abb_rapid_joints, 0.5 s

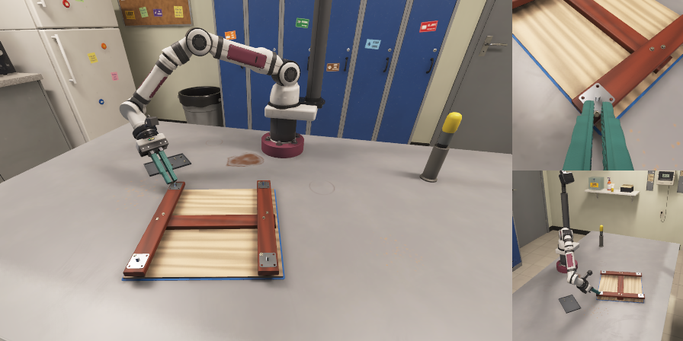R joints 55 64 70 17 88 17, 378 -262 49, 35 61 -71, 86 -50 0, 8. Camera 867 158 434, -81 -26 -52, -29 96 -2
MoveAbsJ [54.7,64.0,70.2,16.6,87.6,17.1], vmax, fine, tool0;
g_MoveTo 8.0;

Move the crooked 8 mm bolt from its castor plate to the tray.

g_MoveTo 0.0;
